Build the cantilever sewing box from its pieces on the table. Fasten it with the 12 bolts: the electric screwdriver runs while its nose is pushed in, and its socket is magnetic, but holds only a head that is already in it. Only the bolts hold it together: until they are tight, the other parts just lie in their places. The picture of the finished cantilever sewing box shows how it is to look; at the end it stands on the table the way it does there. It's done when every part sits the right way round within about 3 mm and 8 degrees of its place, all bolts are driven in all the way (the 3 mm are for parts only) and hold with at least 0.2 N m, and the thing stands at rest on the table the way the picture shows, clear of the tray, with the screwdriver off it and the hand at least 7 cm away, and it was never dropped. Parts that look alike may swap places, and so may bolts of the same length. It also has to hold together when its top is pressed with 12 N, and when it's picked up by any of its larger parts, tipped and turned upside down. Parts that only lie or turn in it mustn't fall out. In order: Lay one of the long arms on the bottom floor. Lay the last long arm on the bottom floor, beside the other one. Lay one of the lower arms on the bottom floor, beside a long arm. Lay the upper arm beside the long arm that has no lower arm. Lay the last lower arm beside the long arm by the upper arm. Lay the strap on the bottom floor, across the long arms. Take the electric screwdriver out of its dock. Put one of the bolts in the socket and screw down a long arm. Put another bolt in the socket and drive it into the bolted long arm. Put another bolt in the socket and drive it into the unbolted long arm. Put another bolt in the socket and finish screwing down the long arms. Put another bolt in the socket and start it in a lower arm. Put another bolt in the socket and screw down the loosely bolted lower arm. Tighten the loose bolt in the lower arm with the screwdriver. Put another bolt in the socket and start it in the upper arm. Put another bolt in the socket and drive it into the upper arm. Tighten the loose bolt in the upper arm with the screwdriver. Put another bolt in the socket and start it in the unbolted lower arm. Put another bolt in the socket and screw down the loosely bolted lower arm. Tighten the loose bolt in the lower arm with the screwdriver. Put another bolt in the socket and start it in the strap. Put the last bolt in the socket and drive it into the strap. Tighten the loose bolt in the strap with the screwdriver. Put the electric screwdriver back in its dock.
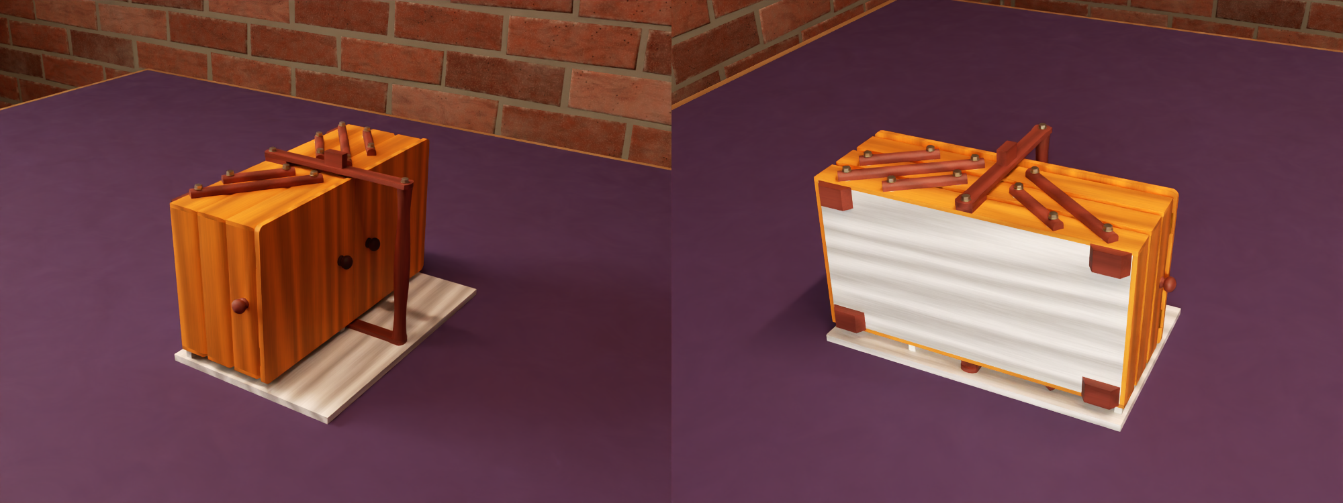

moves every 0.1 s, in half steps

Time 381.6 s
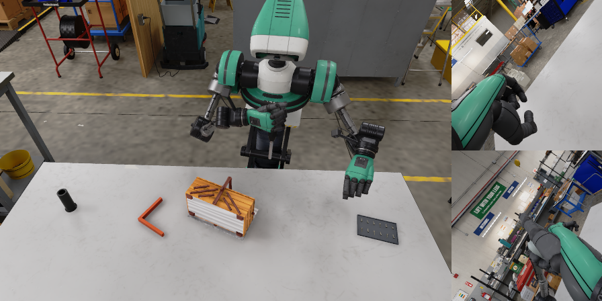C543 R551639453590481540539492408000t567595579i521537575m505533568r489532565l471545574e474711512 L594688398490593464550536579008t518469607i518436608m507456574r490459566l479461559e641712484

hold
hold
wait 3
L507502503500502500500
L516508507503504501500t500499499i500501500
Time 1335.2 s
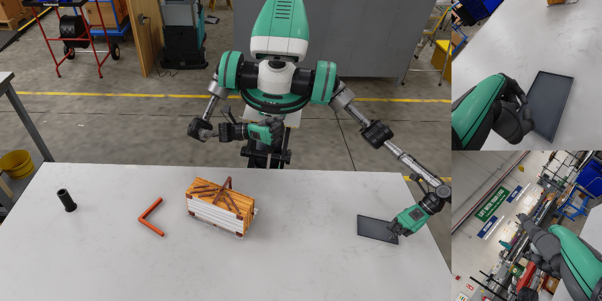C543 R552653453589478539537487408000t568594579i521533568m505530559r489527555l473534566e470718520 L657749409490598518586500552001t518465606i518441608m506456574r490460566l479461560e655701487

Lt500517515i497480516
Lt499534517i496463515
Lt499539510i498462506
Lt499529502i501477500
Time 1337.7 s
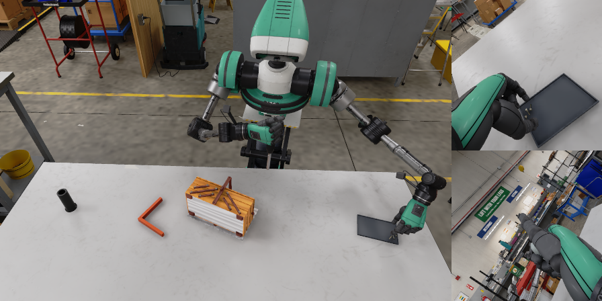C543 R552653453589478539537487408000t568594579i521533568m505530559r489527555l473534566e470718520 L658748408482598510545499589021t515478624i515428625m506456572r491460565l479461559e663710505

L503500501498468501500i500504500
L502500499500466500500t500494500i500508500
L502498499500462500500i500503500
L503500501500458500500t500493500i500507500
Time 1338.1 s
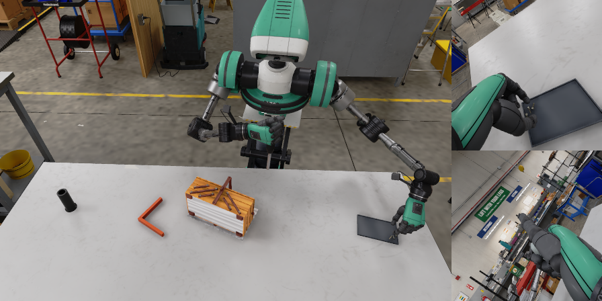C543 R552653453589478539537487408000t568594579i521533568m505530559r489527555l473534566e470718520 L658748408480598505522500598012t515472624i515434625m506457574r491459566l479461559e665713511

L503502501500452500500t500491500i500504500
L503502501500448500500t500497500i500504500
L502500499500444500500t500497500i501504500
L502502499500444500500t500497500i501504500
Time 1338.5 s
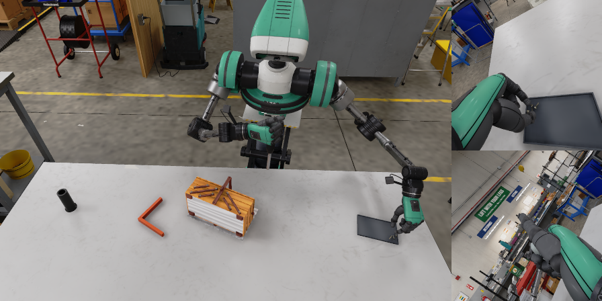C543 R552653453589478539537487408000t568594579i521533568m505530559r489527555l473534566e470718520 L659749408479598497485500599003t515466624i516439625m506456574r491459566l479461559e664716516

L502504499500444500500i500504500
L502504499500446500500t500496500i500504500
L500504500500446500500t500496500i500504500
L500502500500452500500i501505500
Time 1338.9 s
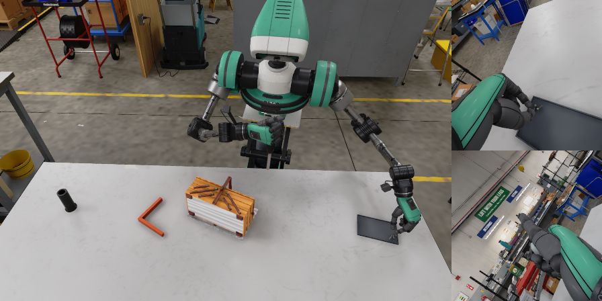C543 R552653453589478539537487408000t568594579i521533568m505530559r489527555l473534566e470718520 L659750407481598490452500588000t515462624i516443625m506456574r491459566l479461559e661720517

L500502500502462499500t500496500i501505500
L500502500502476499500t500498499i501504499
Lt501483494i503517493m500500498r500500498l500500499
Lt504468484i506531482m500500497r500500497l500500497
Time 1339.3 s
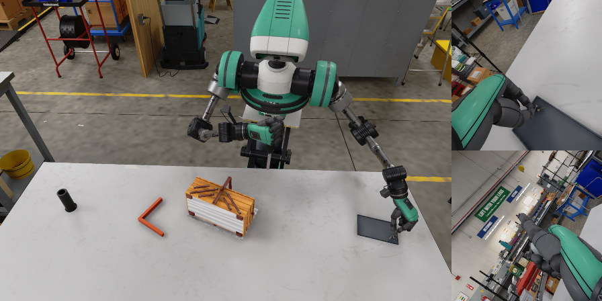C543 R552653453589478539537487408000t568594579i521533568m505530559r489527555l473534566e470718520 L660750407484598486433500574000t516459624i519449625m506456574r491459566l479461559e658722515

Lt506458474i507541471m500500497
Lm500500497r499500497l501500497
Lt510462475m500500497r499500497l501499498
Lt511474483i505518485m500500497r500500497l501499498
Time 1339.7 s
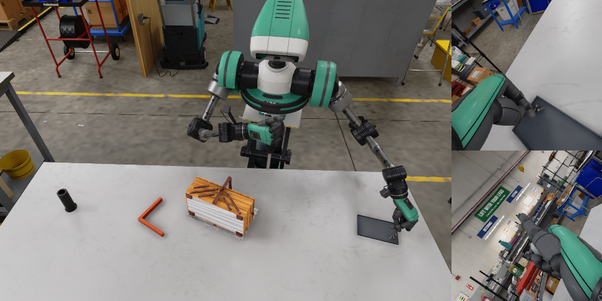C543 R552653453589478539537487408000t568594579i521533568m505530559r489527555l473534566e470718520 L660750407484598486433500574000t509443616i520469615m506455570r490460562l479460555e658722515

Lt511477485i504516487m500500497r500500497l500500498
Lt511477485m500500497l500500498
Lm500500497r500499497l500500498
Lm500500497l500499498
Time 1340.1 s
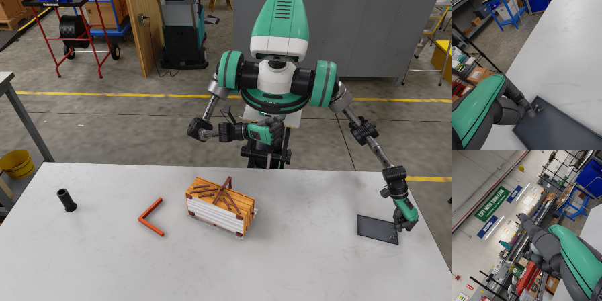C543 R552653453589478539537487408000t568594579i521533568m505530559r489527555l473534566e470718520 L660750407484598486433500574000t510440615i520469616m506452569r490459559l479460553e658722515

Lt509480487i504516486m500500497r500499498
Lt509481488r500499498l500499499
Li502509492m500501498l500499499
Lt508484490i501506495m500501499r499499499
Li501505496r499499500
Li501506495
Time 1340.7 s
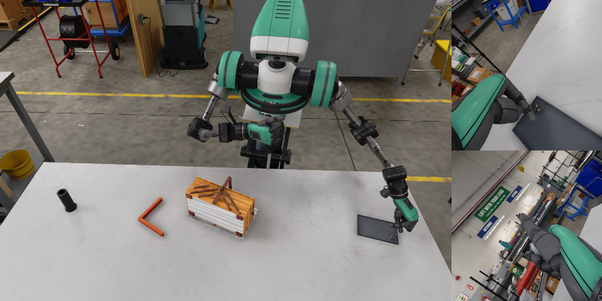C543 R552653453589478539537487408000t568594579i521533568m505530559r489527555l473534566e470718520 L660750407484598486433500574000t512436613i522476610m506449569r490457556l478458551e658722515

Li502507494m500502499r500499500
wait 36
Lm500501500
Lt506489493i500502498m500502500r500500501l500500501
Lt502506503i497484509m500504503r500501502l501502503
Lt503527509i494464514m501506506r500502505l501503505
Lt503531510i494460514m501505505r500502508l500501504
Lt504529508i495467510m500503502l500501503
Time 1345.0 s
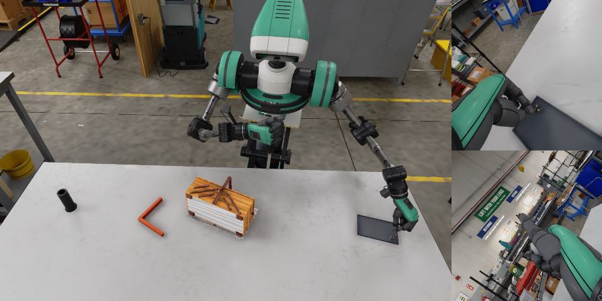C543 R552653453589478539537487408000t568594579i521533568m505530559r489527555l473534566e470718520 L660750407484598486433500574000t508449618i519457619m506454574r490459561l478461555e658722515

Lt505522506m500502500r500501505
Lt504511502r500500502l500500502
Lr500500501l501500502
hold
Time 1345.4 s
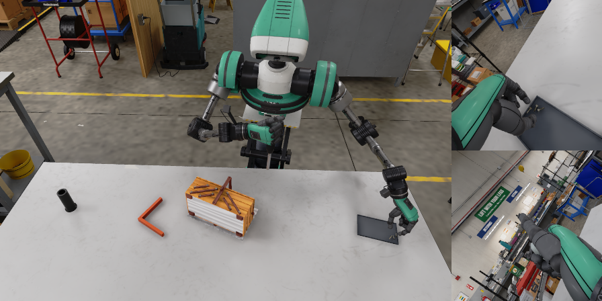C543 R552653453589478539537487408000t568594579i521533568m505530559r489527555l473534566e470718520 L660750407484598486433500574012t515472624i515434625m506456575r490460566l478461558e658722515

Ll500500502
Ll500500501
Ll500500501
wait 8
Li500501500
Lt500496500i500505500
hold
Li500505500
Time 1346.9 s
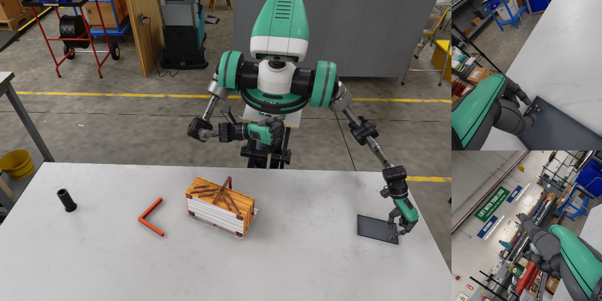C543 R552653453589478539537487408000t568594579i521533568m505530559r489527555l473534566e470718520 L660750407484598486433500574008t515470624i515438625m506456574r490460566l479461560e658722515

Lt500497500i501505500
Lt500497500i501505500
Li501505500
Lt499497500i500505500
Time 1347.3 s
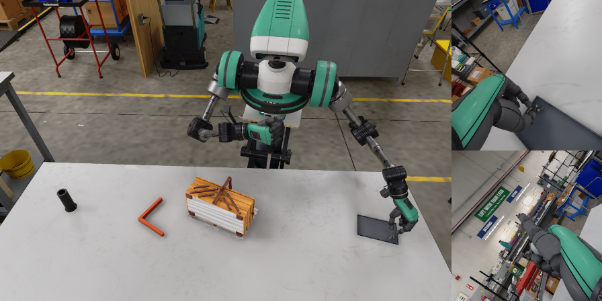C543 R552653453589478539537487408000t568594579i521533568m505530559r489527555l473534566e470718520 L660750407484598486433500574002t515466624i516444626m506456574r490460566l479461560e658722515

Lt499497501i500505500
Lt500497501i500505500
Lt500496500
Lt500494500
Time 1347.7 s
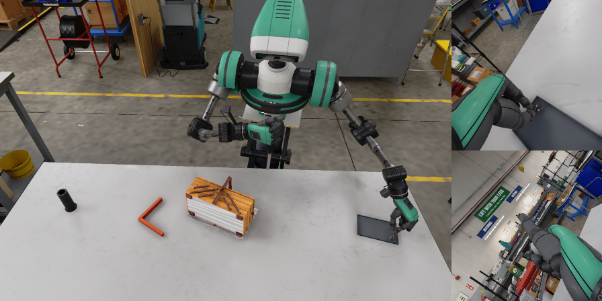C543 R552653453589478539537487408000t568594579i521533568m505530559r489527555l473534566e470718520 L660750407484598486433500574000t515463625i517450625m506456574r490460566l479461560e658722515

Lt500497499i500501500
Lt501493498i501505499m500500498r500500499l500500499
Lt501492497i501507498m500500497r500500497l500500498
Lt501491497i501508497m500500497l501500497
Li501507498m500500497r500500497
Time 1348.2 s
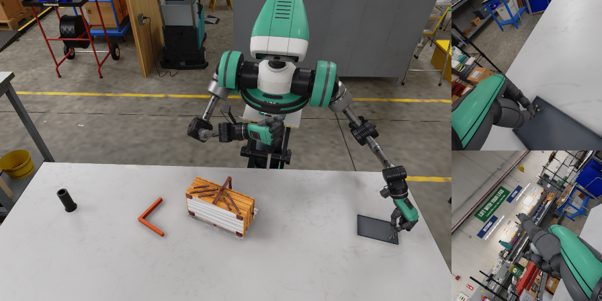C543 R552653453589478539537487408000t568594579i521533568m505530559r489527555l473534566e470718520 L660750407484598486433500574000t515461624i517450625m506456572r490460564l479461558e658722515

Lm500500497r500500497l501499497
Lm500500497r500500497
Lt501495499i501504499m500500497r500500497l500499498
Li501503499m500500499r500499499
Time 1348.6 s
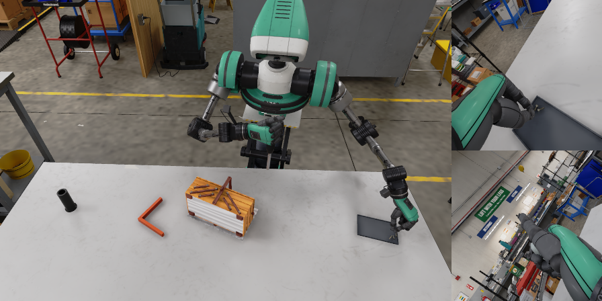C543 R552653453589478539537487408000t568594579i521533568m505530559r489527555l473534566e470718520 L660750407484598486433500574000t515461625i518451625m506456568r490459560l479460554e658722515

Lm500500501r500499501l500500501
Li500502499m500500502r500500502l500500502
Lt500496499i499500500m500500503r500500503l500501503
Lm500500503r500500503l500501503
Lm500500503
Lt501490497i501508497m500501500r500500499l500500499
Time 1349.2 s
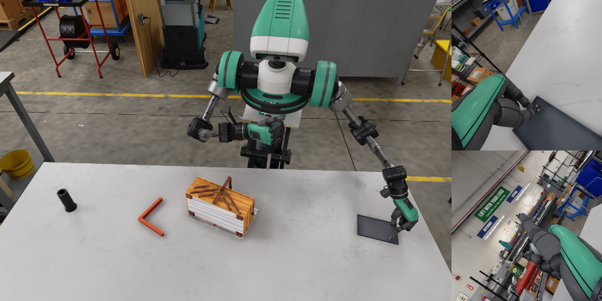C543 R552653453589478539537487408000t568594579i521533568m505530559r489527555l473534566e470718520 L660750407484598486433500574000t514460625i517449626m506456572r490459564l479461558e658722515

Lm500500497r500500497l501499497
Lm500500497
Lm500500497r500500497l501499498
Lm500500497r500500497l500500498
Lm500500497l500500498
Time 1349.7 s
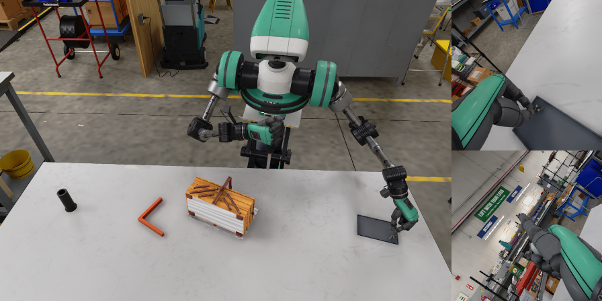C543 R552653453589478539537487408000t568594579i521533568m505530559r489527555l473534566e470718520 L660750407484598486433500574000t514460625i517449625m506456568r490459560l479460555e658722515

Lm500500497r500499498l500499498
Lm500499498l500499499
hold
Lr499499499
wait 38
L500500500499498498500
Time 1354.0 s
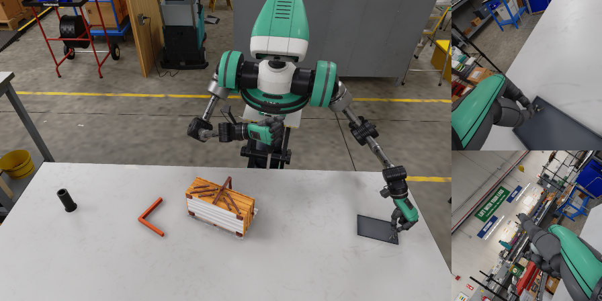C543 R552653453589478539537487408000t568594579i521533568m505530559r489527555l473534566e470718520 L660750407484598486433500574000t514460625i517449625m506455564r490458557l479459552e658722515

L495504496496490498500
L489508493494482494500
L484514489493472493500
L483518487492470491500
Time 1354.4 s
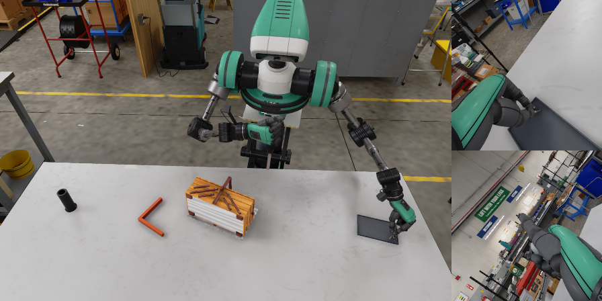C543 R552653453589478539537487408000t568594579i521533568m505530559r489527555l473534566e470718520 L658752405490598481425504565000t514460625i517449625m506455564r490458557l479459552e655724514

L485516488493476493500
L490512492495484496500
L496510498
L498510501
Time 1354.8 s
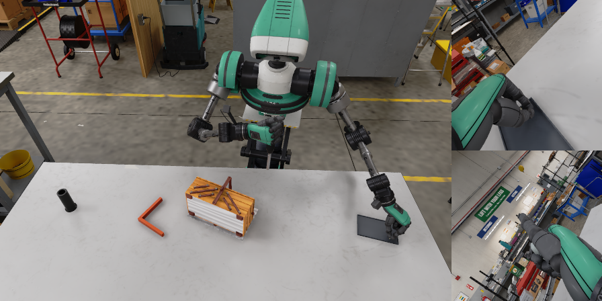C543 R552653453589478539537487408000t568594579i521533568m505530559r489527555l473534566e470718520 L656755403496597477417509555000t514460625i517449625m506455564r490458557l479459552e651726512

hold
L500500500500498500500
L501500502500490500500
L503500505500480500500
